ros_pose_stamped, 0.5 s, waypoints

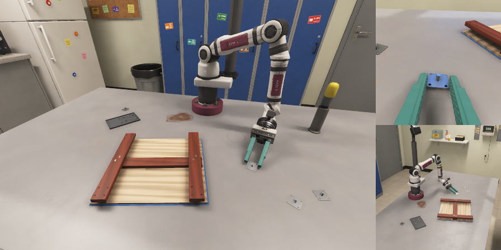R 383 237 15, 88 -24 -41, -26 -97 0, 33. Camera 867 158 434, -81 -26 -52, -29 96 -2
pose: {position: {x: 0.3833, y: 0.2368, z: 0.0151}, orientation: {x: 0.832, y: -0.108, z: 0.539, w: 0.072}}
gripper: {position: 0.0331}

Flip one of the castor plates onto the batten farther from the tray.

pose: {position: {x: 0.3832, y: 0.2368, z: 0.0127}, orientation: {x: 0.833, y: -0.108, z: 0.538, w: 0.072}}
gripper: {position: 0.0462}
